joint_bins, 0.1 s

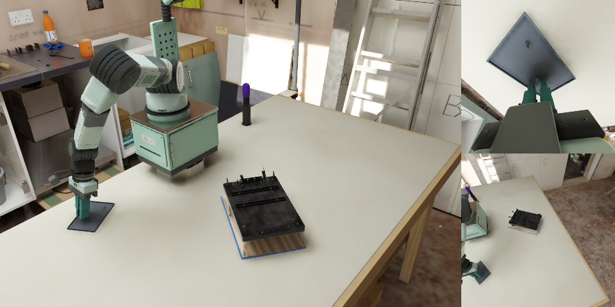R joints 55 63 -39 128 -56 -35 -104, 0 -428 30, -1 -24 -97, 100 -1 0, 12. Camera 1074 -875 838, -59 64 -50, 75 66 -3

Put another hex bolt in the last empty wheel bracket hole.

128 129 128 127 129 128 128 33
